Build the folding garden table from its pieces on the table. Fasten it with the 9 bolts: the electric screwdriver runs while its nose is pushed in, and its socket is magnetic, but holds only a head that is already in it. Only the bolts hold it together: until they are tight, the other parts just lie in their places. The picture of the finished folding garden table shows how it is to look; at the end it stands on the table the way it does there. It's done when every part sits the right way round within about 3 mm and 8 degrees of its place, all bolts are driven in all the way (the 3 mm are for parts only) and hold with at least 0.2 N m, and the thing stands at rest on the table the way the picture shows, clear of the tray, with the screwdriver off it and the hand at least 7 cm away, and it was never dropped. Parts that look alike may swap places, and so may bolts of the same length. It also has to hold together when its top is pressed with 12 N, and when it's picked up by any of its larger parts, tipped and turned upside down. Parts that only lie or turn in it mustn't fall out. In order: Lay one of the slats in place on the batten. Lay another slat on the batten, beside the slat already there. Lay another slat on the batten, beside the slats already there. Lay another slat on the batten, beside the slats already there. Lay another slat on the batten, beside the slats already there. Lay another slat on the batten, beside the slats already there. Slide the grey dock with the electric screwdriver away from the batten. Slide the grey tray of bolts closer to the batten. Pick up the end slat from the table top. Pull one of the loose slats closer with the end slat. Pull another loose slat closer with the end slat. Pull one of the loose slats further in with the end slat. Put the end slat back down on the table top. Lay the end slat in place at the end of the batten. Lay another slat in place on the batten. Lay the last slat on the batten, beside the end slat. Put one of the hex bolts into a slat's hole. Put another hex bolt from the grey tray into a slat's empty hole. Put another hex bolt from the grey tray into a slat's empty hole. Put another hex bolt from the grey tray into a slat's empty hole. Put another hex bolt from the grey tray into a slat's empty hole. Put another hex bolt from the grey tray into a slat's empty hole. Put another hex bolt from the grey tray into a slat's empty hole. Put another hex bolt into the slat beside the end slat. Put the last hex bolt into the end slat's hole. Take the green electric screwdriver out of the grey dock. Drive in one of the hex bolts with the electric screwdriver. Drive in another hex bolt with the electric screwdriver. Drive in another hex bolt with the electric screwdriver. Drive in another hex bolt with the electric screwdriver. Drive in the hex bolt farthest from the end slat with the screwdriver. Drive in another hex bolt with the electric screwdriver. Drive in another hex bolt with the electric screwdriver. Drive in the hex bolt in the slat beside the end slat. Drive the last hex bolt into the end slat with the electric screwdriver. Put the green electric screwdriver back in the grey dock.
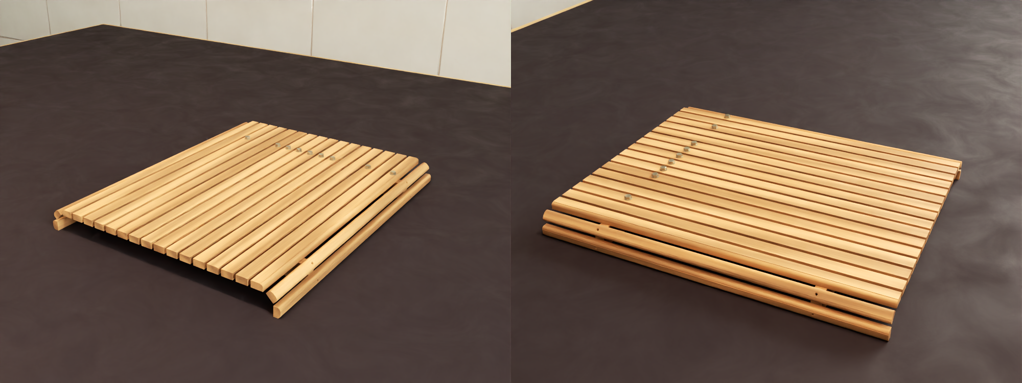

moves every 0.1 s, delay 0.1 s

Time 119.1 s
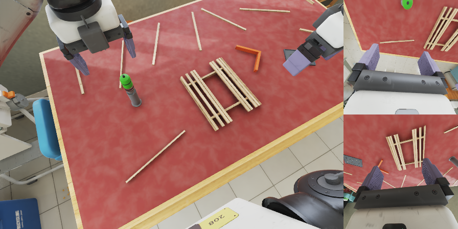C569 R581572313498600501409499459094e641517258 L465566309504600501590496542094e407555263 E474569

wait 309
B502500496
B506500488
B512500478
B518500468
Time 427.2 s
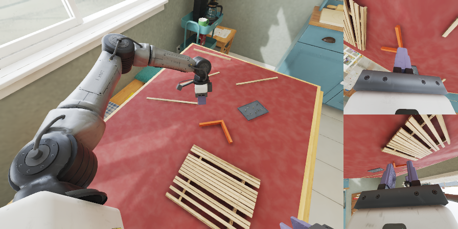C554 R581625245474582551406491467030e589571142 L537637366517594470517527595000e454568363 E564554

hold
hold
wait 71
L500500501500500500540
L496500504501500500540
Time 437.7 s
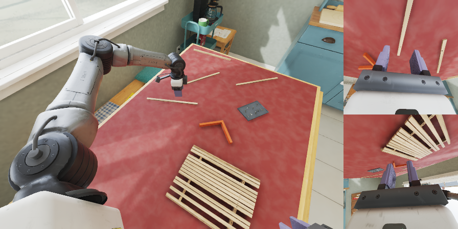C554 R583627252474582551406491467030e592573149 L513647400514599501515497599050e438571369 E564554

L513530500501499508500e534506502
L514535500501500508500
L512533501502500506500
L506529500501500504500
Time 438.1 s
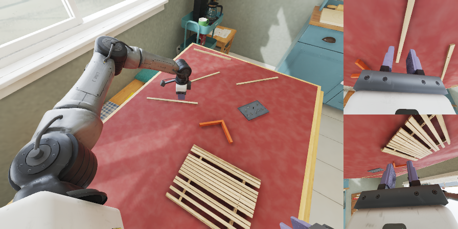C554 R581624245474582551406491467030e590571142 L516656394505600502515497599027e448571363 E564554

L502524500
L500517500
L499510500
L500504500
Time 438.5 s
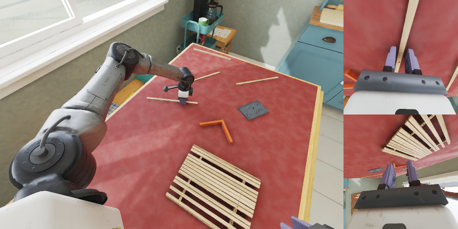C554 R581624245474582551406491467030e590571142 L517666394501600503515497599024e456576362 E564554

hold
hold
L500500500500500500476
hold
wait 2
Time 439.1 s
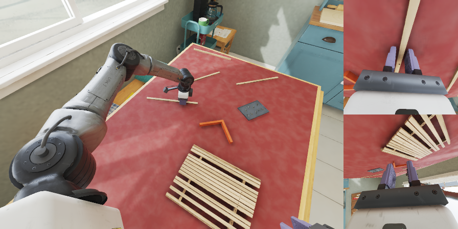C554 R581624245474582551406491467030e590571142 L517667394501600503515497599024e456576362 E564554

hold
hold
hold
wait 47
R500499500501500500500 L500497500
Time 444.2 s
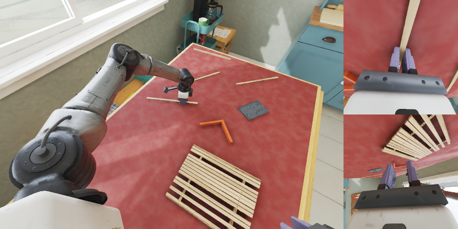C554 R581624245474582551406491467030e590571142 L517667394501600503515497599010e456576362 E564554

R500498501502501501500 L500492500
R499496503504501503500 L501483499
R499494505506501504500 L502475496499500500500
R500493506507502505500 L506469490497501498500
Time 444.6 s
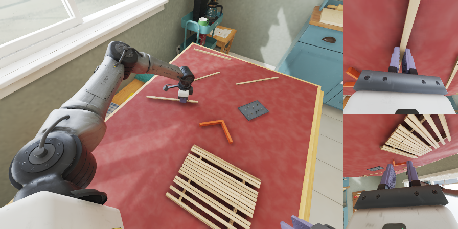C554 R580622247472578556406490468030e589572141 L517660393501600503515497599010e453573362 E564554

R500492507508503506500 L510466482494502497500
R499490507509503507500 L516466472491504496500e493486501
R499490507509502507500 L521466464488505494500
R499490507509502507500 L525468458486505493500
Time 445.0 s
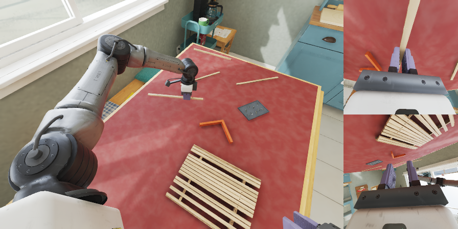C554 R580619249468569564406485470030e589575139 L522648385506600493519505598010e450569363 E564554

R499490507509502507500 L527470455485506492500
R499490507509502507500 L528472453485506491500
R499490506509502508500e497510496 L529473452485506491500
R499490507510502508500 L528474453485506491500
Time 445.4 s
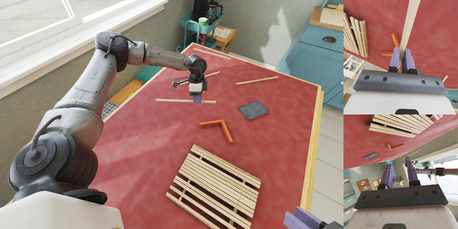C554 R580615252464557574407479470030e588580138 L533635366517595472528522593010e450567363 E564554

R500490507509502507500 L526475455486505490500
R499491507509502507500 L525474456486504490500
R499490506508502507500 L525471456486505490500
R499490506508501507500 L526470456487505490500e513498499
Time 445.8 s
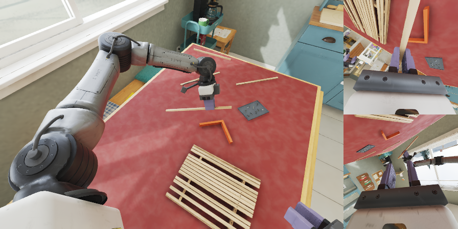C554 R580611254460543581409473470030e586585137 L544624347526584453539535585010e453567363 E564554

R499489506509501507500 L526469457487504490500
R499490506509501508500 L526469458487504489500
R499491506509501508500 L525471458487504489500
R500490506509501508500 L524470458488504489500
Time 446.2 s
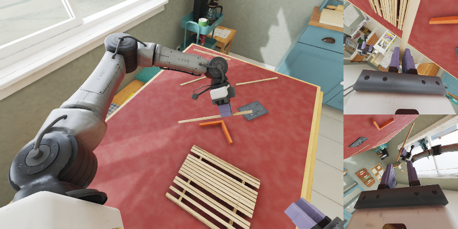C554 R582610263458528586412467467030e587594143 L557614335534569437550543575010e461569369 E564554

R500489507509501508500 L523471459488503490500e518501497
R499489507509501508500 L523471459488503490500
R499490506509501507500 L524470458488503489500
R499492505508501507500 L524470458488503488500
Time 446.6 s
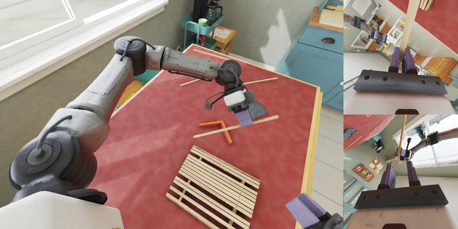C554 R582606266457512589415462464030e585602145 L567602318540552424561547564010e468571367 E564554

R499491505507500507500 L524469458488502488500
R500493504506500505500 L524469458487502489500
R500495503504500503500e495515504 L525468458487502488500e528509490
R500498501502500502500 L524469460488501488500
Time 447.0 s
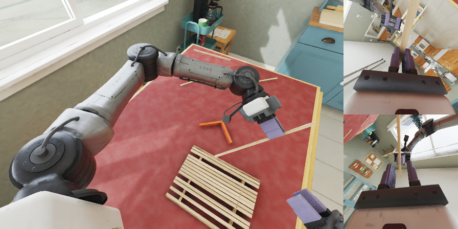C554 R582603268456499590418458460030e582611148 L579587298544528415572546552010e482576363 E564554

L523470462489500489500
L521473464490500490500
L520476466490500490500
L516481474492500492500
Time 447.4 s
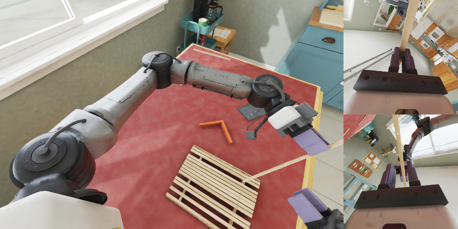C554 R582602268456498590419458460030e582611148 L587576284546510412578542546010e491579359 E564554

L511486483495500495500
L505492492497500497500
hold
hold
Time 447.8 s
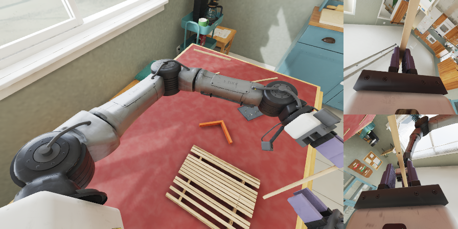C554 R582602268456498590419458460030e581611148 L591571278547501412581540543010e498583355 E564554

L500500500
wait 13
E497500
E480500
E451500
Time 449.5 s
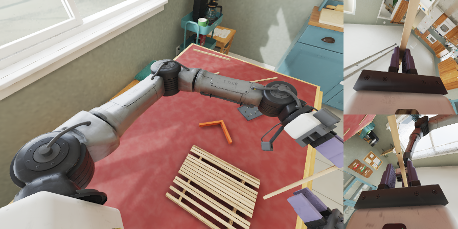C554 R581602268456498590419458460030e582611148 L591571278547501412581540543010e498583355 E564554

E417500
E386500
E363500
E353500
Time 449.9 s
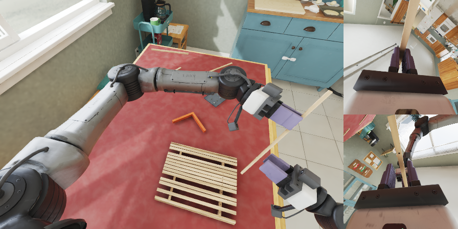C554 R568601290433498574433458439030e601610175 L574570302569501428566540564010e463582350 E544554

E356500
E371500
E398500
E433500
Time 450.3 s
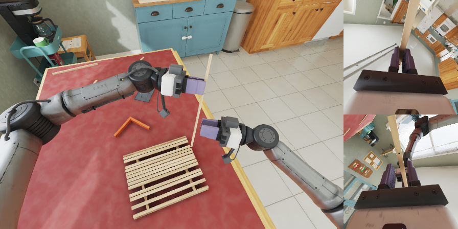C554 R522602315403498524479458412030e615611238 L521571328598501479519540590010e402583306 E510554

hold
hold
hold
hold
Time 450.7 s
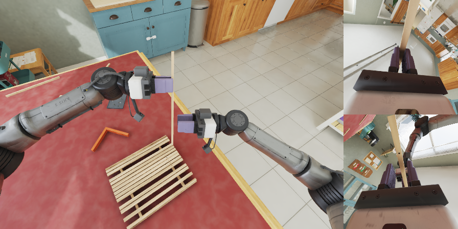C554 R505608319400498501500458409030e613617266 L501577332600501502498540592010e391589283 E500554

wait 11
R500500500500500500492
R498500500
R496499500
R492499499
R490500499
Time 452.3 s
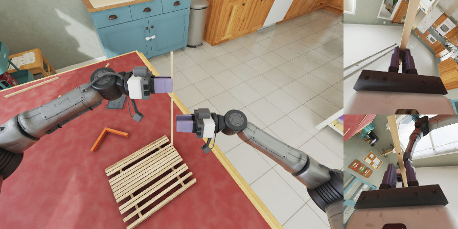C554 R504608319400498501500458409022e612617267 L501577332600501503497540592010e390589283 E500554

R491500499
R494500499500500499500
hold
R499500500
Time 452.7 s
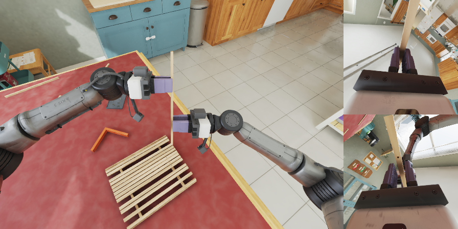C554 R501608319400499501500458409022e610617268 L501577332600501503497540592010e390589283 E500554

hold
R500500500499500500478
hold
hold
hold
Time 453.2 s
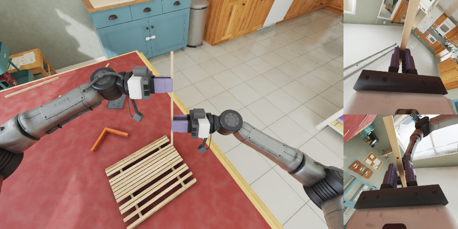C554 R501608319400499501500457410022e610617268 L501577332600501503497540592010e390589283 E500554

hold
hold
hold
hold
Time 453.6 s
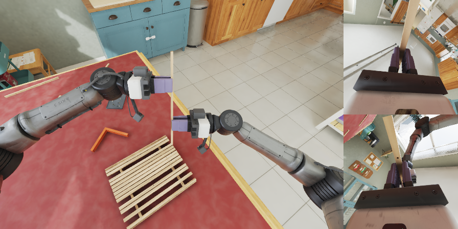C554 R501608319400499501500457410011e610617268 L501577332600501503497540592010e390589283 E500554

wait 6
L500500500500500500514
L500500500500500500509
hold
hold
hold
hold
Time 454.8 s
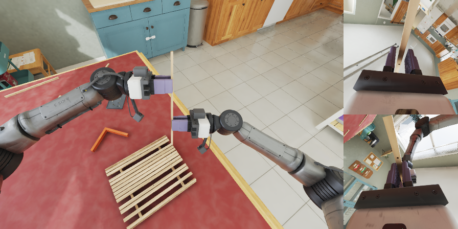C554 R501608319400499501500457410011e610617268 L501577332600501503497540592022e390589283 E500554

L500500500500500500531
L498500500500500501500
L494499501500501502500
L491492504500503506500
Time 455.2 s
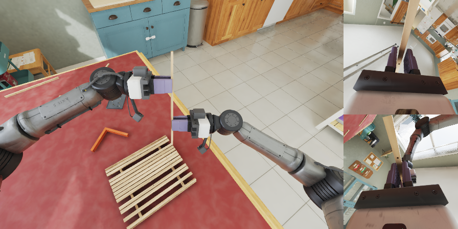C554 R501608319400499501500457410011e610617268 L500577332600501502497540592019e390589283 E500554

L489485507500505512500
L490476511500508518500
L492472513500510522500
L495474511500509520500
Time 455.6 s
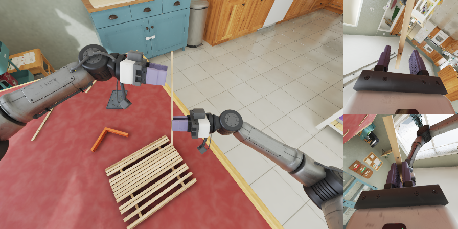C554 R501608319400499501500457410011e610617268 L496570336598521493498539592050e391577284 E500554

L497482507500506515500
L499491503500503508500
L500496501
hold
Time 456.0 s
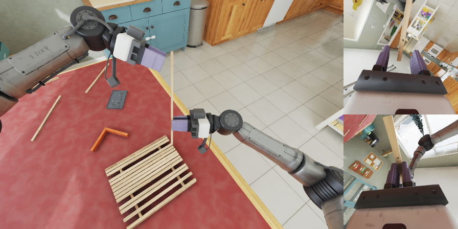C554 R501608319400499501500457410011e610617268 L495564338591538486498539592050e398563287 E500554

hold
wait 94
R502501498502500498500 L498500500
R507503494504500495500 L495500500
R516508487507499489500 L492500500
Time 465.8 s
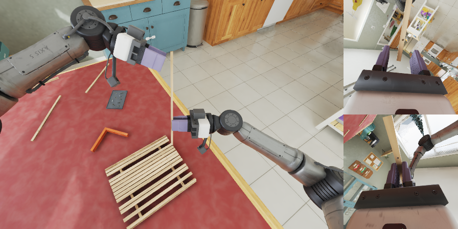C554 R501608319400500501499458409011e611617268 L495564338592538486498539592050e398563287 E500554

R526514480511498482500 L490501500
R532520473514497476500e535459488 L489501500e493497496
R534527468517495472500 L490500500
R530534466517492470500 L492499500
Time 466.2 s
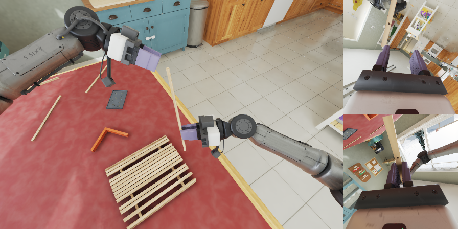C554 R510613311403524500493473404011e622605264 L491564339592538486498539592050e395563286 E500554

R522542468516490469500e512469497
R510546473515489469500
R498546479514488470500
R486546486513486470500
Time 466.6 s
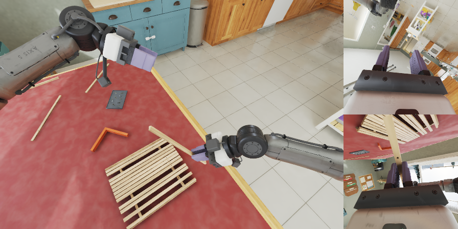C554 R519632296426567499502501400011e626592265 L489564339592538486498539592050e394562285 E500554

R475544492512484469500
R467541497510482468500
R464537502508482468500e419495551
R465535503506483470500
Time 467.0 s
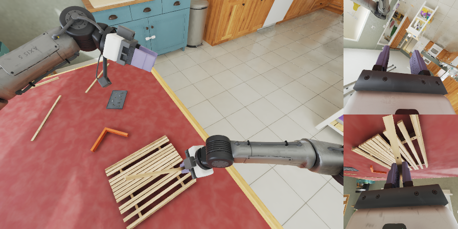C554 R510648293457590498525510404011e608592280 L489564339592538486498539592050e394562285 E500554

R469532504504485475500 L500500500
R476527503502488481500
R484519502501492487500
R492510501501495493500
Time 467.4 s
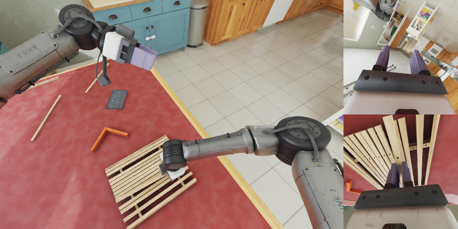C554 R494656293494600498549501413011e576586293 L486557337592538487497539592050e392556282 E500554

R498504500
R500501500
hold
hold
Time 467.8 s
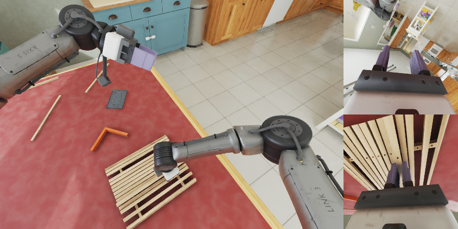C554 R492659293500600499553499415011e570586294 L486557337592538487497539592050e392556282 E500554

hold
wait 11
R500502500
R500503501
R500505501500501500500
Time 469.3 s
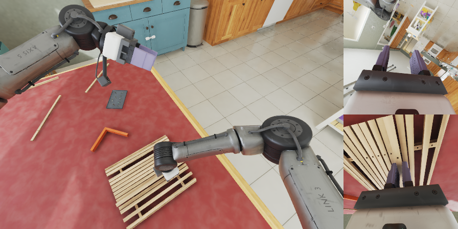C554 R492659293500600499553499415011e570586294 L486557337592538487497539592050e392556282 E500554

R500505501
R500506500
R500506500
R500504500
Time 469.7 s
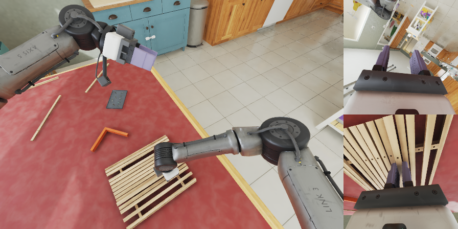C554 R492661294500600499552499415011e569588294 L486557337592538487497539592050e392556282 E500554

R500502500
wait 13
R500500500500500500514
R500500500500500500505
hold
hold
hold
hold
hold
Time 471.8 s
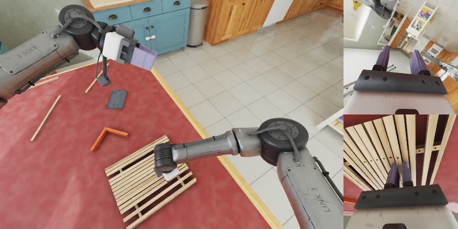C554 R492662294500600499552499415011e569589293 L486557337592538487497539592050e392556282 E500554

hold
hold
hold
R500498500
R500492500
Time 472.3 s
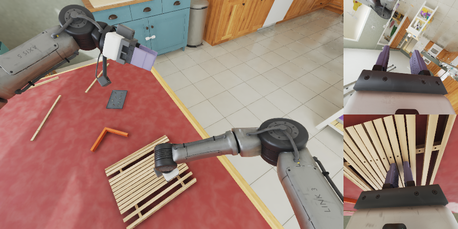C554 R492662294500600499552499415016e569589293 L486557337592538487497539592050e392556282 E500554

R500484500
R500476500
R500474500
R500479500
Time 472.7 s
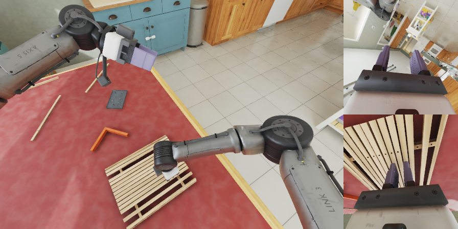C554 R492656293500600499552499415016e570585294 L486557337592538487497539592050e392556282 E500554

R500486500
hold
hold
hold
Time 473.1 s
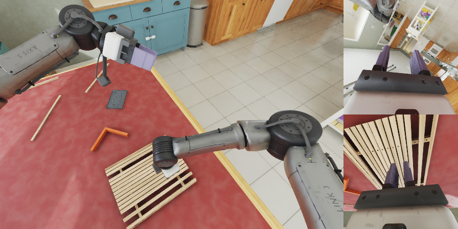C554 R492650293500600499552499415016e571582294 L486557337592538487497539592050e392556282 E500554

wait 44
B500499501
B502496508
B506491520
B510484534
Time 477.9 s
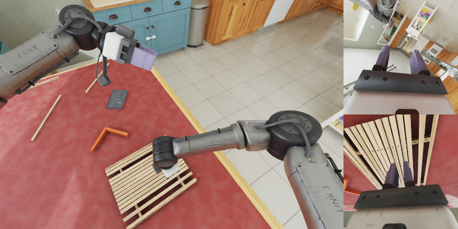C554 R492650293500600499552499415016e571582295 L486557337592538488496539592050e392556282 E500554

B512477546
B514470557
B516465566
B517461573
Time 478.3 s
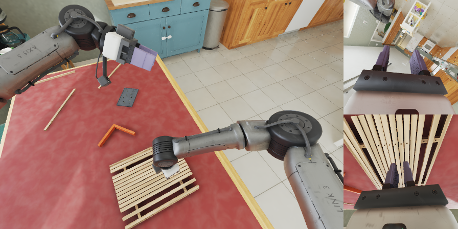C554 R495650296500600499553499415016e574582298 L488557339592538489495539592050e395556283 E500554

B515458577
B512456578
B510456577
B508458573
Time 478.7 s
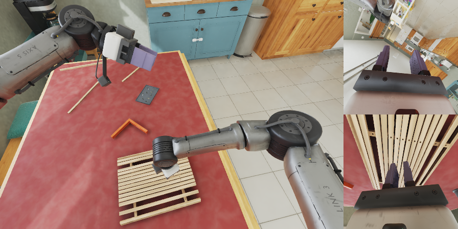C554 R493650291500600499554499416016e572582294 L486557334592538490494539592050e393556277 E500554

B504462567
B502467559
L499501499500500501500 B501473549
B499480537
